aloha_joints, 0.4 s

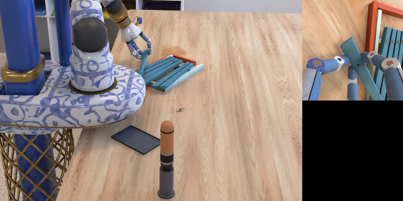R joints -107 51 -24 98 -19 32 165, 183 496 46, 47 5 -88, 48 -85 21, 18, tips 0 -14 145, 20 11 147, -12 7 145. Torso joints 521. Base. Camera 354 -1466 903, -6 87 -48, 100 7 0
[-1.866, 0.893, -0.414, 1.719, -0.330, 0.560, 2.886, 0.13, 0.000, -0.014, 0.145, 0.020, 0.011, 0.147, -0.012, 0.007, 0.145, 0.521, 0.000, 0.000, 0.000]

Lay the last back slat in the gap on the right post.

[-1.867, 0.893, -0.414, 1.718, -0.331, 0.561, 2.886, 0.00, 0.000, -0.008, 0.141, 0.002, 0.001, 0.140, -0.001, 0.001, 0.139, 0.521, 0.000, 0.000, 0.000]
